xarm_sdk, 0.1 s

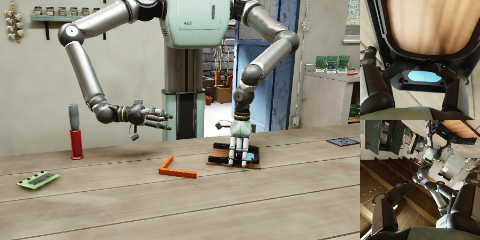R 438 -227 938, 42 91 0, -79 36 -50, 18, tips 0 -19 129, 23 100 131, 0 17 130, -23 98 133. L 499 33 775, 1 -3 -100, -87 50 -3, 20, tips 0 21 129, 23 -91 138, 0 -17 130, -23 -94 137. Base. Camera 1482 -482 1211, -93 27 -26, 28 96 0
right.set_servo_cartesian([438.3, -226.8, 937.8, -90.2, 60.0, -25.0])
right.set_gripper_position(121)
right.move_thumb(0.0, -18.8, 129.3)
right.move_index(23.0, 100.2, 131.4)
right.move_middle(0.0, 16.8, 130.4)
right.move_ring(-23.0, 98.0, 133.2)
left.set_servo_cartesian([499.4, 33.0, 775.0, -178.4, -1.2, -120.0])
left.set_gripper_position(135)
left.move_thumb(0.0, 20.9, 129.2)
left.move_index(23.0, -90.8, 137.9)
left.move_middle(0.0, -16.9, 130.2)
left.move_ring(-23.0, -93.5, 136.8)
base.move(0.0, 0.0, 0.0)

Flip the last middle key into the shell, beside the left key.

right.set_servo_cartesian([438.4, -226.9, 937.7, -90.3, 60.0, -25.0])
right.set_gripper_position(118)
right.move_thumb(0.0, -19.4, 129.3)
right.move_index(23.0, 103.6, 128.0)
right.move_middle(0.0, 16.6, 130.3)
right.move_ring(-23.0, 102.2, 129.2)
left.set_servo_cartesian([499.4, 33.2, 774.8, -178.3, -1.3, -120.1])
left.set_gripper_position(36)
left.move_thumb(0.0, 19.9, 129.2)
left.move_index(23.0, -90.5, 138.2)
left.move_middle(0.0, -14.9, 130.2)
left.move_ring(-23.0, -94.5, 135.8)
